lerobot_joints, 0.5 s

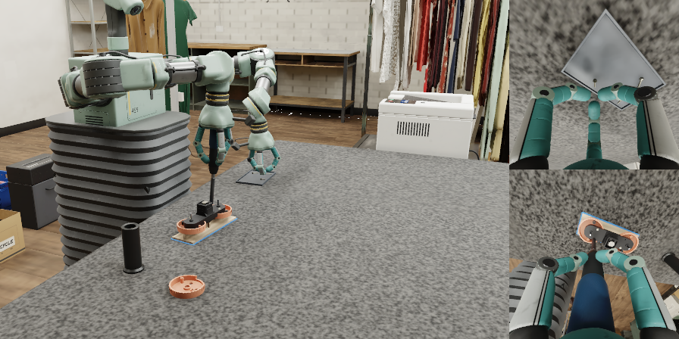R joints 105 41 -98 100 -112 112 -51, 487 -216 183, -6 0 -100, -30 -95 2, 21, tips 0 -19 145, 16 2 145, -13 16 145. L joints 99 33 -118 113 -122 83 -139, 467 173 30, 9 9 -99, -96 28 -6, 13, tips 0 15 133, 12 -7 133, -13 -7 133. Torso joints 279. Base. Camera 1107 -1359 555, -39 87 -30, 92 40 0
{"right_j1.pos": 105.2, "right_j2.pos": 41.3, "right_j3.pos": -98.3, "right_j4.pos": 100.3, "right_j5.pos": -112.3, "right_j6.pos": 112.0, "right_j7.pos": -51.0, "right_grip.pos": 15, "right_thumb_x.pos": 0.0, "right_thumb_y.pos": -18.9, "right_thumb_z.pos": 145.3, "right_index_x.pos": 16.0, "right_index_y.pos": 2.1, "right_index_z.pos": 144.7, "right_middle_x.pos": -12.9, "right_middle_y.pos": 16.3, "right_middle_z.pos": 144.7, "left_j1.pos": 99.3, "left_j2.pos": 33.0, "left_j3.pos": -118.1, "left_j4.pos": 112.6, "left_j5.pos": -122.1, "left_j6.pos": 82.5, "left_j7.pos": -139.4, "left_grip.pos": 9, "left_thumb_x.pos": 0.0, "left_thumb_y.pos": 14.7, "left_thumb_z.pos": 132.7, "left_index_x.pos": 12.2, "left_index_y.pos": -7.4, "left_index_z.pos": 133.0, "left_middle_x.pos": -12.6, "left_middle_y.pos": -7.0, "left_middle_z.pos": 132.7, "t1.pos": 279.0, "forward.pos": 0.0, "left.pos": 0.0, "turn_left.pos": 0.0}

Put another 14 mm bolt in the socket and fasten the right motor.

{"right_j1.pos": 104.4, "right_j2.pos": 45.4, "right_j3.pos": -96.0, "right_j4.pos": 109.0, "right_j5.pos": -115.1, "right_j6.pos": 108.5, "right_j7.pos": -44.2, "right_grip.pos": 5, "right_thumb_x.pos": -1.0, "right_thumb_y.pos": 6.1, "right_thumb_z.pos": 131.3, "right_index_x.pos": -9.1, "right_index_y.pos": -6.9, "right_index_z.pos": 128.7, "right_middle_x.pos": 11.3, "right_middle_y.pos": -11.4, "right_middle_z.pos": 122.7, "left_j1.pos": 99.3, "left_j2.pos": 33.0, "left_j3.pos": -118.1, "left_j4.pos": 112.6, "left_j5.pos": -122.1, "left_j6.pos": 82.5, "left_j7.pos": -139.4, "left_grip.pos": 9, "left_thumb_x.pos": 0.0, "left_thumb_y.pos": 14.4, "left_thumb_z.pos": 132.6, "left_index_x.pos": 12.0, "left_index_y.pos": -6.8, "left_index_z.pos": 132.7, "left_middle_x.pos": -12.0, "left_middle_y.pos": -7.2, "left_middle_z.pos": 132.6, "t1.pos": 279.0, "forward.pos": 0.0, "left.pos": 0.2, "turn_left.pos": 0.0}
